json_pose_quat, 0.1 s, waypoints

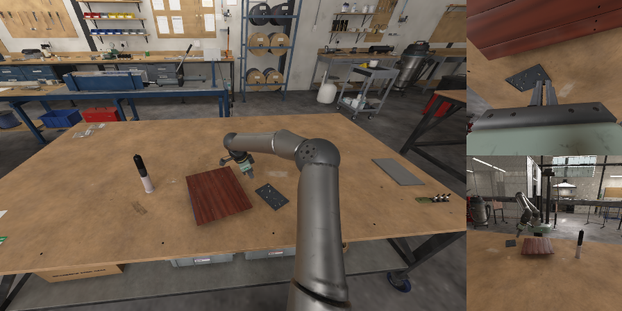R 639 -3 868, 5 -41 -91, 99 11 0, 6. Base. Camera 19 142 1455, 80 -7 -60, -9 -100 0
{"arm": {"position": [0.639, -0.003, 0.868], "rotation": [0.159, 0.651, 0.729, -0.142], "gripper": 0.006}, "base": [0.000, 0.000, 0.000]}

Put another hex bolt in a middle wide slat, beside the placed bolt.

{"arm": {"position": [0.649, 0.019, 0.869], "rotation": [0.202, 0.617, 0.742, -0.167], "gripper": 0.000}}
